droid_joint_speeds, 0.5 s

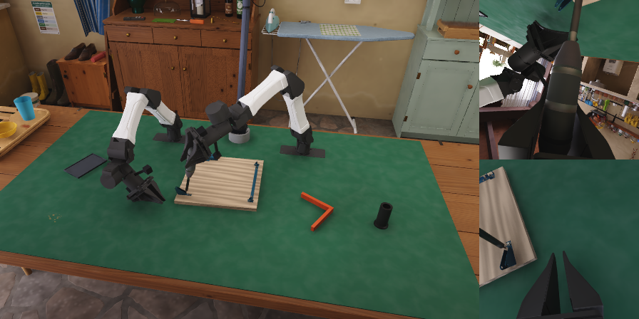R joints -4 42 83 46 45 104, 539 -181 52, 17 69 -70, 97 -24 0, 12. L joints 42 21 93 -3 82 6, 469 -103 176, 60 -71 -36, 72 68 -14, 35. Camera 1441 267 916, -80 -15 -58, -18 98 0

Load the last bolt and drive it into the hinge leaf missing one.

[0.00, 0.01, -0.01, -0.01, 0.01, 0.02, 0.83, -0.01, 0.02, 0.04, -0.06, -0.01, 0.00, 0.67]
